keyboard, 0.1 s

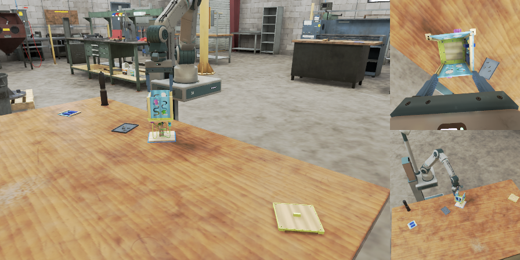R -152 265 1220, 0 100 0, -100 0 -8, 84. Base. Camera 1231, 0 35 94, 100 0 0

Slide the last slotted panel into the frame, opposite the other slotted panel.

> z14
